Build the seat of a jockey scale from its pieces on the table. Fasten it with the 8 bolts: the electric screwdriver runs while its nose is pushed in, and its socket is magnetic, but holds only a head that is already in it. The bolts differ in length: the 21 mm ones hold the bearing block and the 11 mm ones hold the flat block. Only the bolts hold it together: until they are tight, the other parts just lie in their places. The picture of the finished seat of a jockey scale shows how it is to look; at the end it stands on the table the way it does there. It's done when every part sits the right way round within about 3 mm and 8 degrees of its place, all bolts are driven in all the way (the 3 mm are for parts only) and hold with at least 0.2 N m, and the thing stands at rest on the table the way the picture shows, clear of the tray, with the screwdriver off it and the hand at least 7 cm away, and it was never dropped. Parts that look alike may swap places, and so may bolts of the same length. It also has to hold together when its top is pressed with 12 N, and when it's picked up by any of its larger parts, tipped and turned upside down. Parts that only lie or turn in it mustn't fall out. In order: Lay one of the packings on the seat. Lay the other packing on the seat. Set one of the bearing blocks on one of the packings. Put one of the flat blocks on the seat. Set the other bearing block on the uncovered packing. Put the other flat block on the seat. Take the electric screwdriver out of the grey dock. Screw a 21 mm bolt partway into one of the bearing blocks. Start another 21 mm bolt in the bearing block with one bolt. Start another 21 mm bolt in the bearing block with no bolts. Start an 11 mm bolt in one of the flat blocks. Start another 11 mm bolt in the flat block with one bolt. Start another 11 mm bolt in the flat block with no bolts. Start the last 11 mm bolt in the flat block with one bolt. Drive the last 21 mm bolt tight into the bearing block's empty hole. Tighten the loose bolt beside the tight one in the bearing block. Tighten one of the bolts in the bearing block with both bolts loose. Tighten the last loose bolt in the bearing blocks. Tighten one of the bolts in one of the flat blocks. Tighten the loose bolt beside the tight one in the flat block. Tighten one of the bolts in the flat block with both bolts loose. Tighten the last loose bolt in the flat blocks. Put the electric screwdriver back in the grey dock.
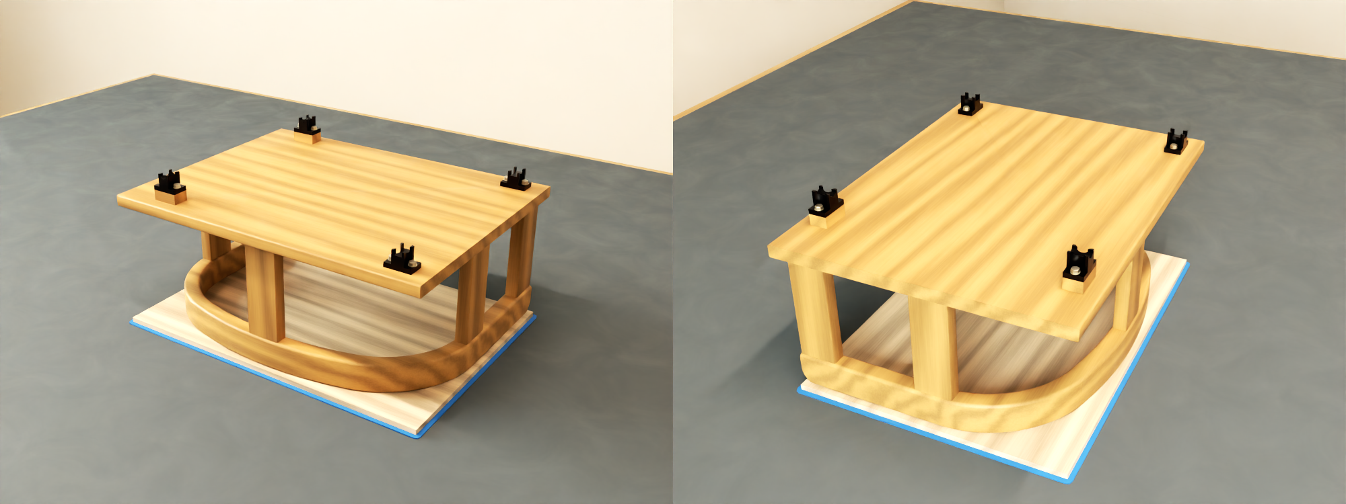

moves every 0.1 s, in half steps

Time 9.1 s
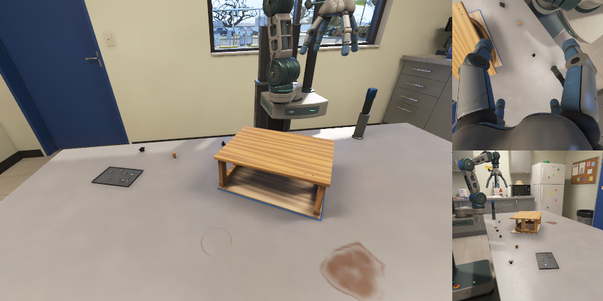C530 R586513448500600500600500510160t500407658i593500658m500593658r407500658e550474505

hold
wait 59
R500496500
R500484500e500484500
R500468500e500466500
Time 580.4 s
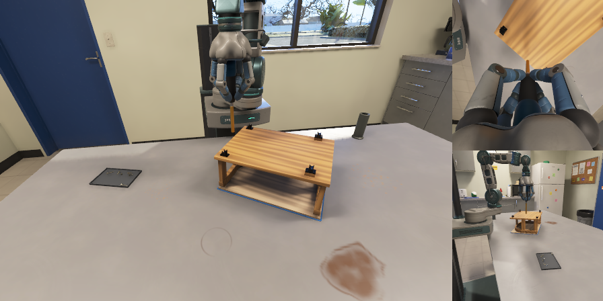C530 R496536398500600500451500413018t500481655i519500655m500519655r481500655e520466466

R397498501501496502500m501467477
R397500501501494502500m501467477
R397498501501492502500m501467477
R397496503501492502500m501467477
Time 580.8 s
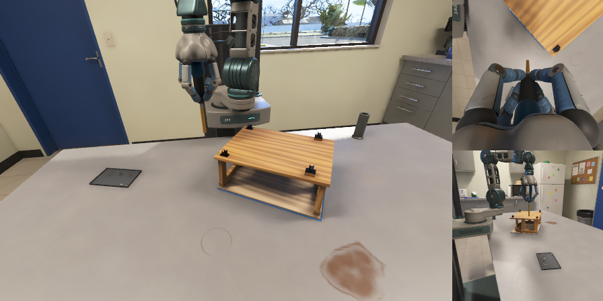C530 R474536398500600500455500411018t500481655i519500655m500519655r481500655e512466459

R399498503498492501500m501467477
R399500501498492501500m501467477
R397500501501492502500m501467477
R399500501501492502500m501467477
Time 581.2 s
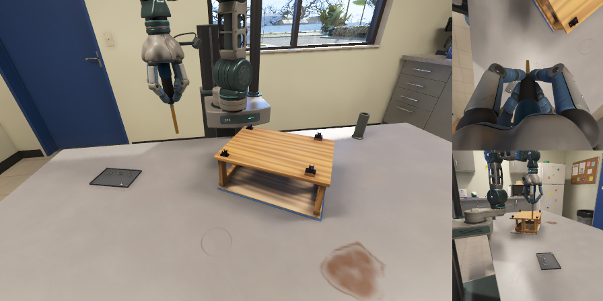C530 R451536399500600500461500408018t500481655i519500655m500519655r481500655e501466451

R401506500500492500500m501467477
R401516500500490500500m501467477
R404532499499488502500m501467477
R409546500499486502500m501467477
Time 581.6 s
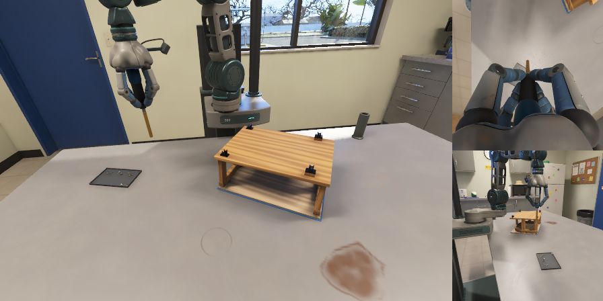C530 R430540399500600500468500405018t500481655i519500655m500519655r481500655e485467444

R413552501499484502500m501467477e433514468
R411552499498484501500m501467477
R413552499498484501500i468500477m501467477
R411552499499484502500m501467477
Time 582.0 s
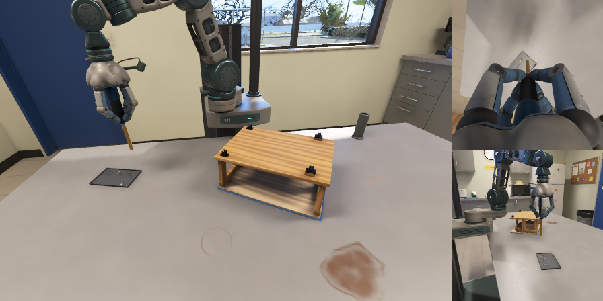C530 R410552399501600500479500402018t500481655i519500655m500519655r481500655e468470438

R411552499499484502500m501467477
R411552499499484502500m501467477
R411552499499486502500m501467477
R417552498499486502500m501468477
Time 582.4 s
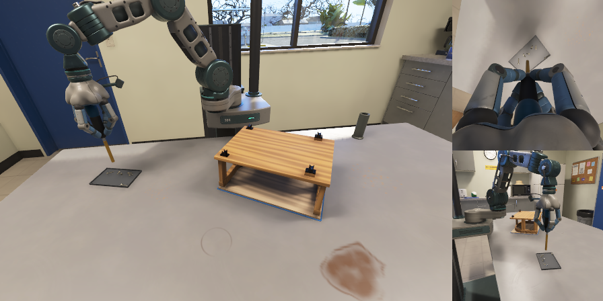C530 R391564400500600500491500400018t500481655i519500655m500519655r481500655e450477434

R435546499498488501500m501468477
R454540498499490502500m501467477
R475526499m501467477
R493510498m501468477
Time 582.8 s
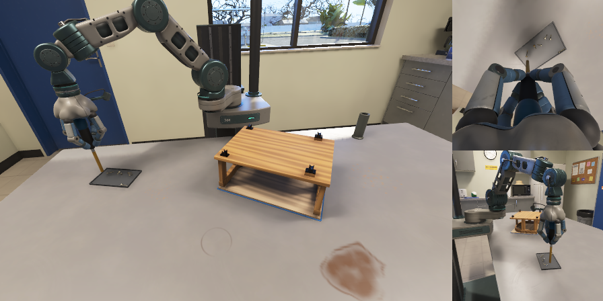C530 R380573400500600500498500400018t500481655i519500655m500519655r481500655e440484432

R500500500m501468477
R502498499500500500500m501468477
Rm501467477
R500498500m501468477
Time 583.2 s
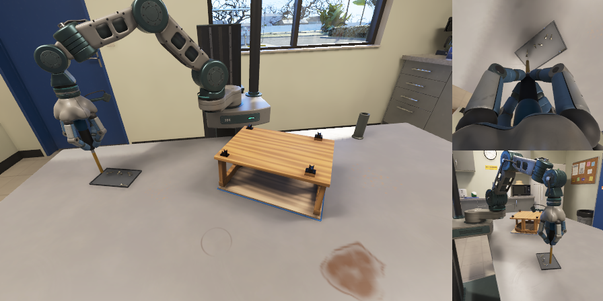C530 R380573399500600500499500400018t500481655i519500655m500519655r481500655e439484432

Rm501468477
Rm501468477
Rm501468477
Rm501468477
Rm501468477
Rm501468477
Rm501468477
Rm501468477
Rm501468477
Rm501468477
Rm501468477
Rm501468477
Rm501468477
Rm501468477
Rm501468477
Rm501468477
Rm501468477
Rm501468477
Rm501468477
Rm501468477
Rm501468477
Rm501468477
Rm501468477
Rm501468477
Rm501468477
Rm501468477
Rm501468477
Ri467499477m501468477
Rm501468477
Rm501468477
Rm501468477
Rm502468477
Rm502468477
Rm502468477
Rm502468477
R503500503m502468477
R505500509m502468477
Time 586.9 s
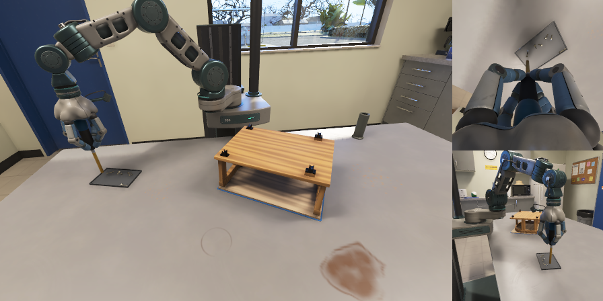C530 R380574400500600500498500400018t500481655i519500655m500519655r481500655e440484432

R508502514m502468477
R509506516m502468477
R507508511m502468477
R503504503m502468477
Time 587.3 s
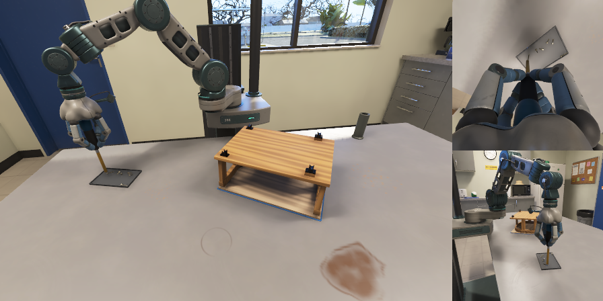C530 R381575403500600500499500400018t500481655i519500655m500519655r481500655e441483433

Rm502468477
R500500500m502468477
Rm502468477
Rm502468477
Rm502468477
Rm502468477
R501500502m502468477
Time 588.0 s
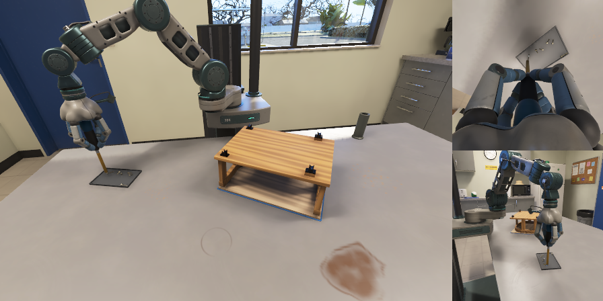C530 R381575403500600500499500400018t500481655i519500655m500519655r481500655e441483433

R501502502m502468477
R500502500m502468477
R502502499m502468477
R502502499m502468477
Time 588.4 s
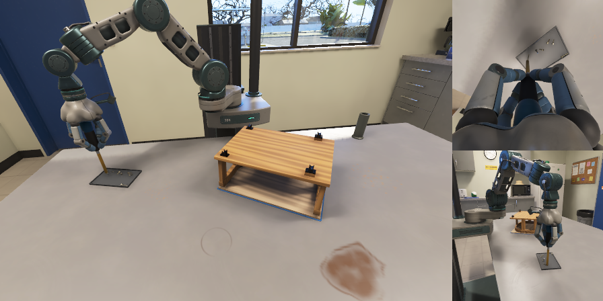C530 R381576403500600500499500400018t500481655i519500655m500519655r481500655e441483433

R500502500m502468477
R500504500m502468477
Ri467499476m502468477
R500504500m502468477
Rm502468477
R500502500m502468477
Rm502468477
Rm502468477
Rm502468477
Rm502468477
Ri467499476m502468477r533499476
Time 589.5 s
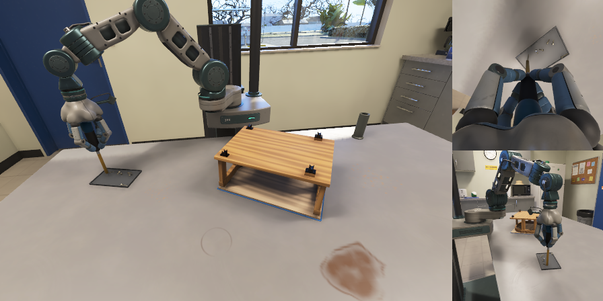C530 R381576403500600500499500400018t500481655i519500655m500519655r481500655e440483433

Ri467499476m502468477r533499476e493494504
R500502500500508500500i467499476m502468477r533499476
R500502500500522500500i467499476m502468477r533499476
R499502496500542500500i467499476m502468477r533499476
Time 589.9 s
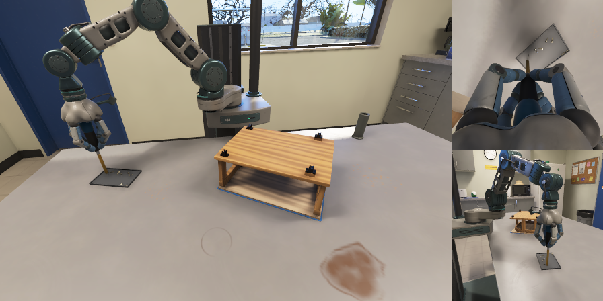C530 R381576402499600500487500401018t500481655i519500655m500519655r481500655e440482434

R498502494500564500500i467499476m502468477r533499476
R496502495500576500500i467499476m502468477r533499476
R496502493500580500500i467499476m502468477r533499476
R496502493500580500500i467499476m502468477r533499476
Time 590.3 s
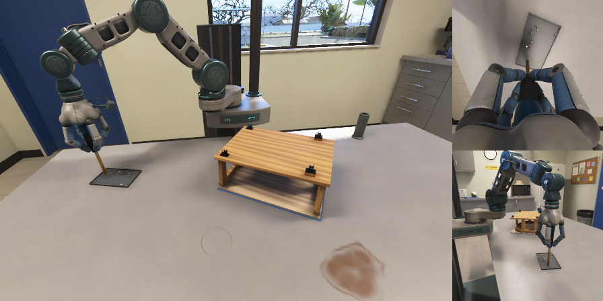C530 R381576401500600501436500423018t500481655i519500655m500519655r481500655e440484432

R496502493498580501500i467499476m502468477r533499476
R496502495498580501500i467499476m502468477r533499476
R496502495500580500500i467499476m502468477r533499476
R496502495500580500500i467499476m502468477r533499476
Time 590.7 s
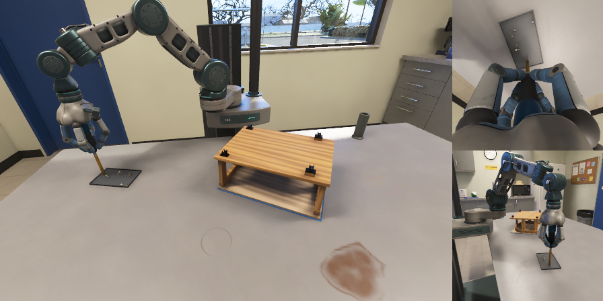C530 R380576400500600501404500473018t500481655i519500655m500519655r481500655e439486431

R496502493498580501500i467499476m502468477r533499476
R498502492498580501500i467499476m502468477r533499476
R498502494501580502500i467499476m502468477r533499476
R496502495501580502500i467499476m502468477r533499476
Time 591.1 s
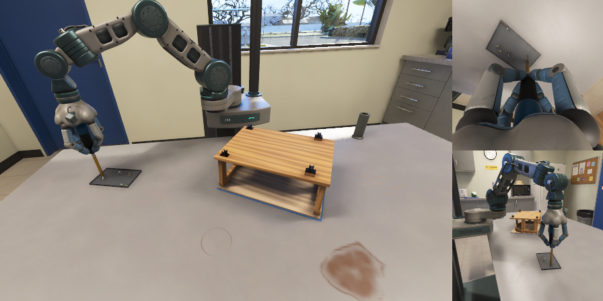C530 R379576399500600501406500533018t500481655i519500655m500519655r481500655e439487430

R496502495500580500500i467499476m502468477r533499476
R496502495500580500500i467499476m502468477r533499476
R498500492500580500500i467499476m502468477r533499476
R498500492499580502500i467499476m502468477r533499476
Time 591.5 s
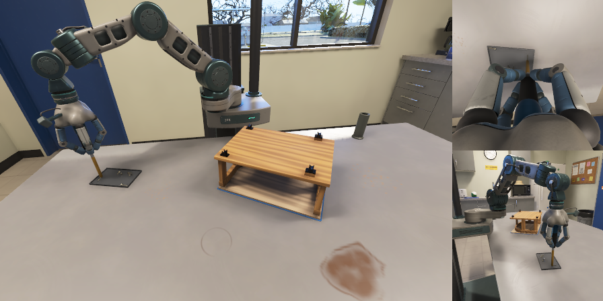C530 R379576397501600501441500581018t500481655i519500655m500519655r481500655e439489429

R498500494499580502500i467499476m502468477r533499476
R498502494500576500500i467499476m502468477r533499476
R498502492500564500500i467499476m502468478
R495502491500546500500i467499476m502468478
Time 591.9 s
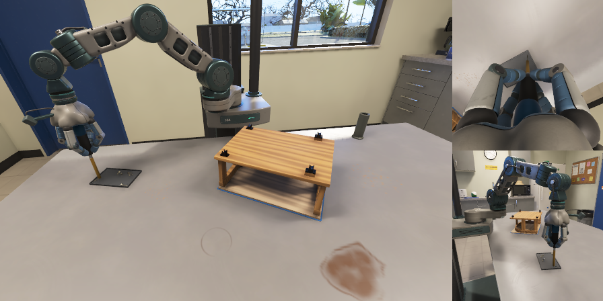C530 R378576396500600500489500599018t500481655i519500655m500519655r481500655e439490428

R494500491500522500500i467499476m502468478
R492498492i467499476m502468478
R494492493i467499476m503468478
R497486497i467499476m503468477r533499476
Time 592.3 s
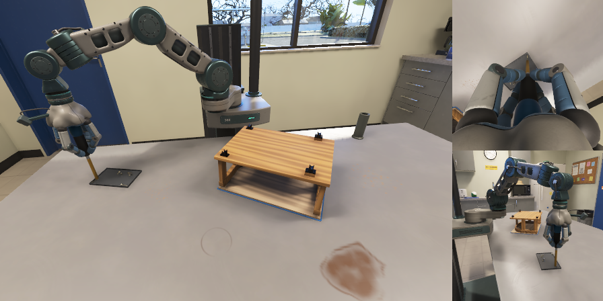C530 R377576394501600500495500600018t500481655i519500655m500519655r481500655e438492427

R500484500i467499476m503468478
R502488501499500502500i467499476m503468478
R505494505495500505500i467499476m503468478
R514496513489500511500i467499476m503468478
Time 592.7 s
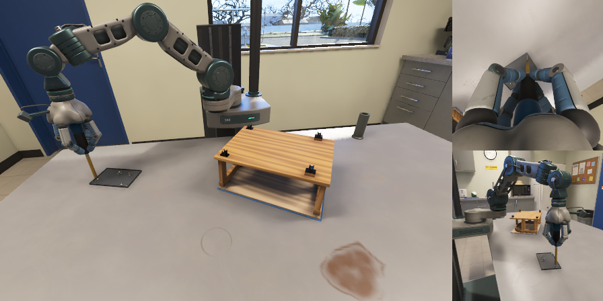C530 R378574395497600498495502600018t500481655i519500655m500519655r481500655e440490428

R524498527480500518500i467499476m503468478
R533500537473500524500i467499476m503468478
R536502540472500526500i467499476m503468478
R536506540472500526500i467499476m503468478
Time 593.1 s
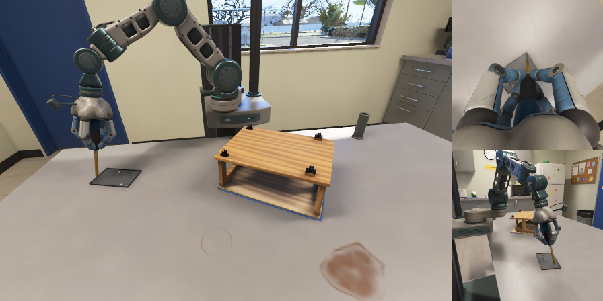C530 R384575402479596479493520598018t500481655i519500655m500519655r481500655e454480437

R533510539470500527500i467499476m503468478r533499477e562478545
R532514535469500525500t501520488i467499476m503468478r533499477
R532518535469500525500t501520488i467499476m503468478
R528524536472500526500t501520488i467499476m503468478
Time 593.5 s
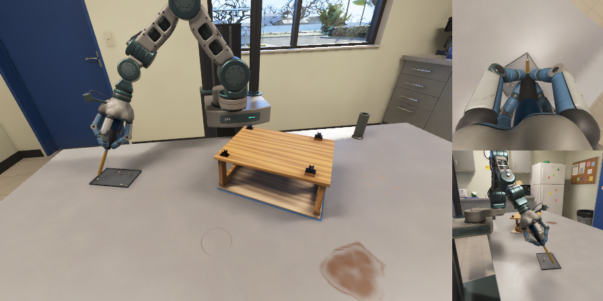C530 R391579409462582458487540591018t500481655i519500655m500519655r481500655e465476447

R526528536472500526500t501520488i467499476m503468478
R527532532470500527500t501520488i467499476m503468478r533499477
R525534531469500525500t501520488i467499476m503468478r533499477
R524538529469500525500t501520488i467499476m503468478r533499477
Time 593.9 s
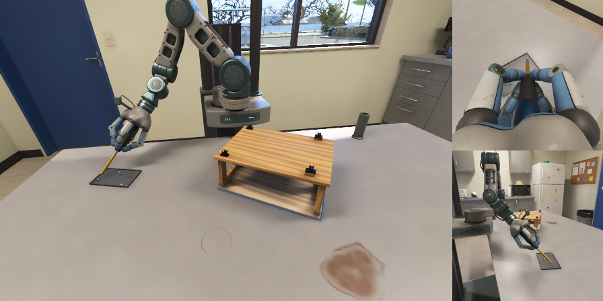C530 R396585415447562442477555580018t500481655i519500655m500519655r481500655e461481458

R523540523471498524500t501520488i467499476m503468478r533499477
R515536519477500521500t501520488i467499476m503468478r533499477e452594573
R508524512483500515500t501520488i467499476m503468478r533499477
R504514507491500506500t501520488i467499476m503468478r533499477
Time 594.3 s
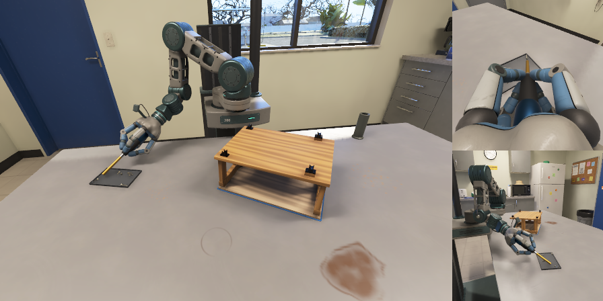C530 R399592418440545434469563571018t500481655i519500655m500519655r481500655e452499473

R502504501497500503500t501520488i467499476m503468478r533499477
Rt501520488i467499476m503468478r533499477
R500500500t501520488i467499476m503468478r533499477
Rt501520488i467499476m503468478r533499477
Rt501520488i467499476m503468478r533499477
Rt501520488i467499476m503468478r533499477
Rt501520488i467499476m503468478r533499477
Rt501520488i467499476m503468478r533499477
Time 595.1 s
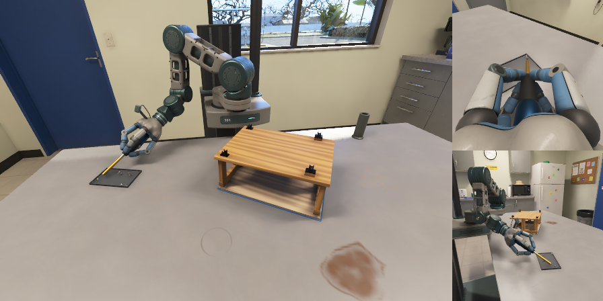C530 R399592418439544434469563571018t500481655i519500655m500519655r481500655e451502474

Rt501520488i467499476m503468478r533499477
Rt501520488i467499476m503468478r533499477
Rt501520488i467499476m503468478r533499477
Rt501520488i467499476m503468478r533499477
Rt501520488i467499476m503468478r533499477
Rt501520488i467499476m503468478r533499477
Rt501520488i466499476m503468478r533499477
Rt501520488i466499476m503468478r533499477
Rt501520488m503468478r533499477
Rt501520488m503468478r533499477
Rt501520488m503468478r533499477
Rt501520488i466499475m503468478r533499477
Rt501520488i466499475m503468478r533499477
Rt501520488i466499475m503468478r533499477
Rt501520488i466499475m503468478r533499477
Rt501520488i466499475m503468478r533499477
Rt501520488i466499475m503468478r533499477
Rt501520488i466499475m503468478r533499477
Rt501520488i466499475m503468478r533499477
Rt501520488i466499475m503468478r533499477
Rt501520488i466499475m503468478r533499477
Rt501520488i466499475m503468478r533499477
Rt501520488i466499475m503468478r533499477
Rt501520488i466499475m503468478r533499477
Rt501520488i466499475m503468478r533499477
Rt501520488i466499475m503468478r533499477
Rt501520488i466499475m503468478r533499477
Rt501520488i466499475m503468478r533499477
Rt501520488i466499475m503468478r533499477
Rt501520488i466499475m503468478r533499477
Rt501520488i466499475m503468478r533499477
Rt501520488i466499475m503468478r533499477
Rt501520488i466499475m503468478r533499477
Rt501520488i466499475m503468478r533499477
Rt501520488i466499475m503468478r533499477
R499500498t501520488i466499475m503468478r533499477e490498501
R496502495t501520488i466499475m503468478r533499477
R494504493t501520488i466499475m503468478r533499477
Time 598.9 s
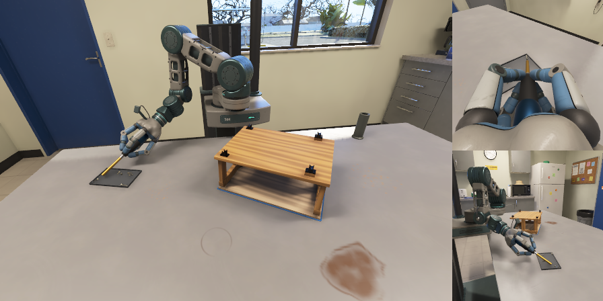C530 R398592418439544434469563571018t500481655i519500655m500519655r481500655e449502474

R495506491t501520488i466499475m503468478r533499477e482504496
R495504491t501520488i466499475m503468478r533499477
R494504493t501520488i466499475m503468478r533499477
R495504495t501520488i466499475m503468478r533499477
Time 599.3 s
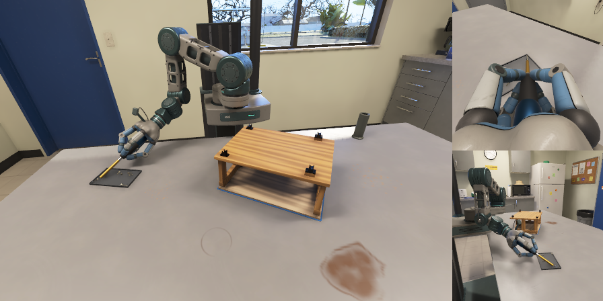C530 R397594416439544434469563571018t500481655i519500655m500519655r481500655e446503473

R496502493t501520488i466499475m503469478r533499477
R496502493t501520488i466499475m503469478r533499477
R496502493t501520488i466499475m503469478r533499477
R496502495t501520488i466499475m503469478r533499477
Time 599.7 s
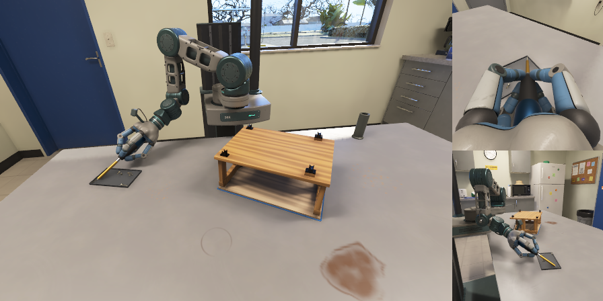C530 R396594414439543434468563571018t500481655i519500655m500518655r481500655e445504472

R495502495t501520488i466499475m503469478r533499477
R495502495t501520488i466499475m503469479r533499477
R496502495503500497500t501520488i466499475m503469479r533499477
R496502495t501520488i466499475m503469479r533499477
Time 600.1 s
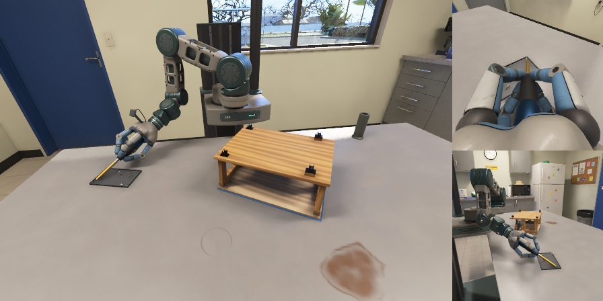C530 R395594414439544434469563571018t500481655i519500655m500518655r481500655e445504471

R496502493t501520488i466499475m503469479r533499477
Rt501520488i466499475m503469479r533499477
Rt501520488i466499475m503469479r533499477
Rt501520488i466499474m503469478r533499477
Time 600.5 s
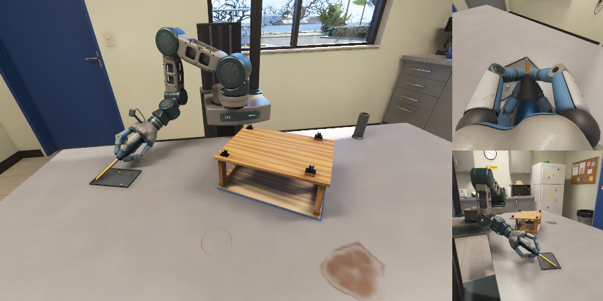C530 R395594414439544434469563571018t500481655i519500655m500518655r481500655e445503471

Rt501520488i466499474m503469478r533499477
Rt501520488i466499475m503469479r533499477
R499502496502498499500t501520488i466499475m503469479r533499477
R496502495508492508500t501520488i466499475m503469479r533499477
R496502495517486518500t501520488i466499475m503469479r533499477
R499502496523484523500t501520488i466499475m503469479r533499477
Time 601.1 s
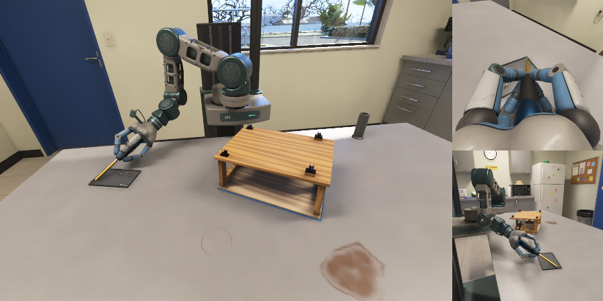C530 R395594413439543433459554573018t500481655i519500655m500518655r481500655e445504470

R499502498525484524500t501520488i466499474m503469478r533499477
R499502498525484524500t501520488i466499474m503469478r532499477
R499502498525484524500t501520488i466499475m503469479
R499502498525482524500t501520488i466499475m503469479
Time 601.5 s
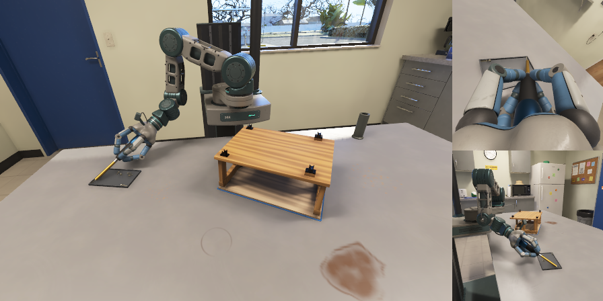C530 R395594413439543434442532575018t500482655i519500655m500518655r481500655e448504469

R499502498525482524500t501520488i466499475m503469479e499498498
R499502498525482524500t501520488i466499474m503469478r532499477
R499502498525482524500t501520488i466499474m503469478r532499477e493498498
R501502498525484524500t501520488i466499475m503469479
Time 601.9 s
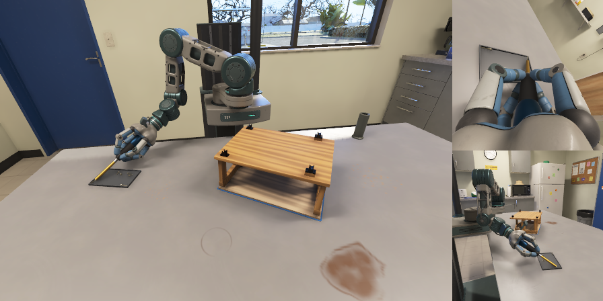C530 R394594413438543434429506570018t500481655i519500655m500518655r482500655e448504470

R499502496525484522500t501520488i466499475m503469479r532499478e499496496
R499500498525482522500t501520488m503469479r532499478
R499502498525482522500t501520488i466499474m503469478r533499477e499498498
R501502498523482525500t501520488i466499474m503469479r532499477
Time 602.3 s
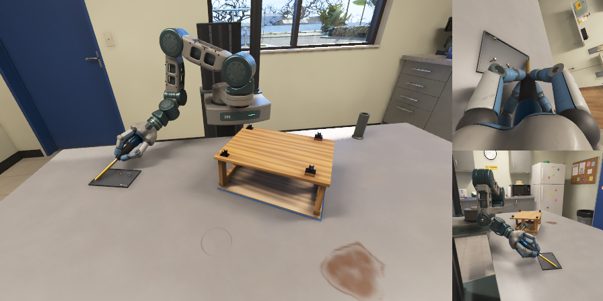C530 R394594413439543434422481560018t500482655i519500655m500519655r482500655e448504470

R501502496523482525500t501520488i466499474m503469478r532499477e498500499
R501502496525482524500t501520488i466499474m503469478r532499477
R499502496525482522500t501520488m503469479r532499478e499496496
R499502498525482522500t501520488i466499474m503469479r532499477e495498497
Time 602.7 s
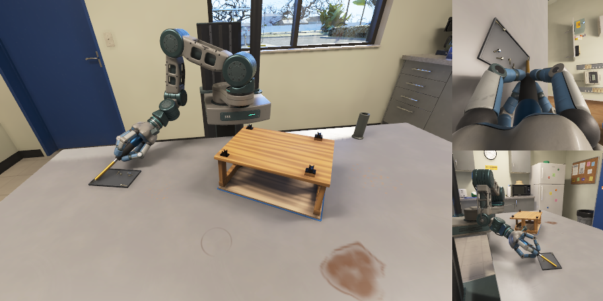C530 R394594413439543434422457544018t500482655i519500655m500519655r481500655e449505470

R499502496525482522500t501520488i466499474m503469478r532499477
R499502496525484524500t501520488i465499474m503469478r532499477e499498498
R501502498525484522500t501520488i465499474m503469478r532499477
R499502496516488514500t501520488i466499474m503469479r532499477
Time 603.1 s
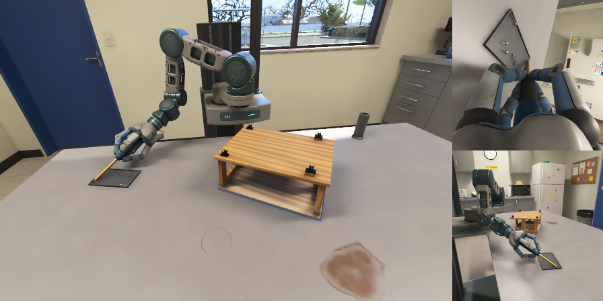C530 R394594413438543434427437527018t500482655i519500655m500519655r481500655e448505470

R499498496t501520488i466499474m503469479r532499478
Rt501520488i466499474m503469479r532499478
R498496494t501520488i466499474m503469479r532499477
R499494496t501520488i466499474m503469479r532499477
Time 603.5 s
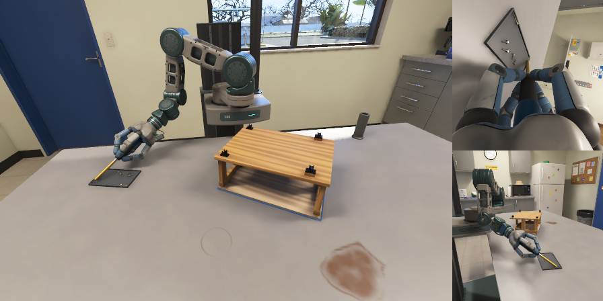C530 R394593413439543434428436525018t500481655i519500655m500518655r481500655e449504469

R499492496t501520488i466499474m503469479r532499477
R499492496t501520488i466499474m503469479r532499477
R501494498t501520488i466499474m503469479r532499477
R502494499t501520488i466499474m503469479r532499477
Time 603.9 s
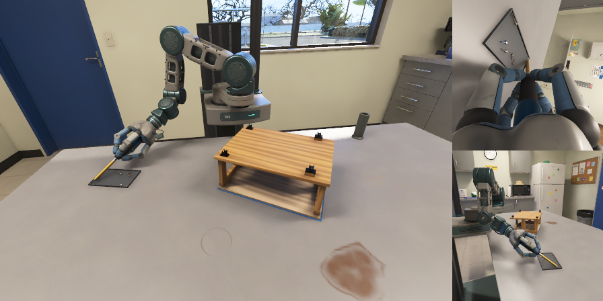C530 R394593413439544434427436525018t500481655i519500655m500518655r481500655e449502469

R505494503t501520488i466499474m503469479r532499477
R506494509t501520488i465499474m503469479r532499477e497498511
R507492511t501520488i465499474m503469479r532499477
R504488505503498497500t501520488i465499474m503469479r532499478e497482503
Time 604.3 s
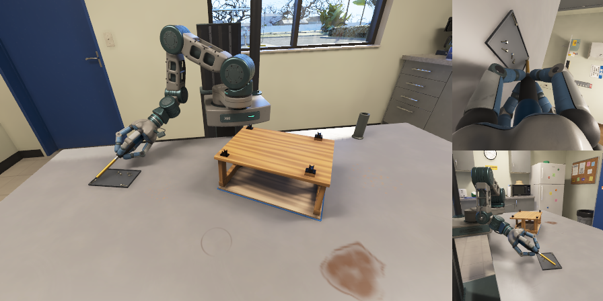C530 R396591414439544434427436525018t500481655i519500655m500518655r481500655e449502470

R500480500507498496500t501520488i465499474m503469479r532499478
R495468497515500488500t501520488i465499474m503469479r532499478
R494448491523500479500t501520488i465499474m503469479r532499477e538390442
R484444488528500474500t501520488i465499474m504469479r532499477
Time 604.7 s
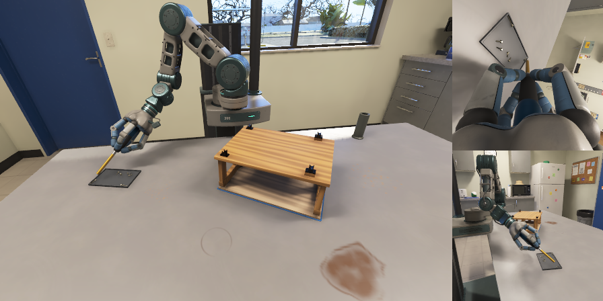C530 R395583413445558439420442516018t500481655i519500655m500518655r481500655e454486463

R472450483530500473500t501520488i465499474m504469479r532499477
R467458478532500473500t501520488i465499474m504469479r532499478
R465458476532500475500t501520488i465499474m504469479r532499478
R464460475532502475500t501520488i465499474m504469479r532499478
